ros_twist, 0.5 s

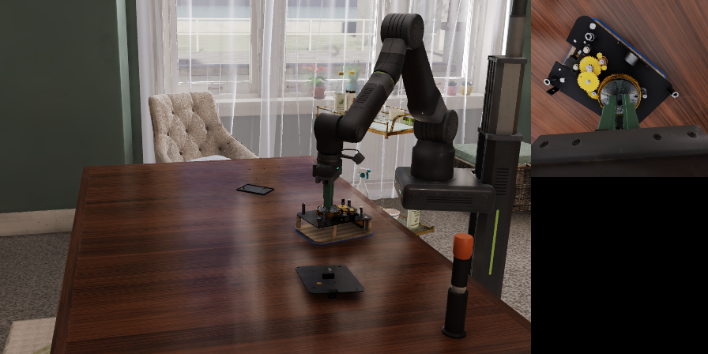R 426 406 855, -1 -4 -100, 30 95 -5, 8. Base. Camera 474 2078 1403, 8 -96 -27, -100 -8 1

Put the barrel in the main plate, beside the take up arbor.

twist: {linear: {x: -0.002, y: -0.002, z: -0.003}, angular: {x: 0.05, y: -0.02, z: -0.01}}
gripper: {position: 0.000}
cmd_vel: {linear: {x: 0.000, y: 0.000}, angular: {z: 0.000}}
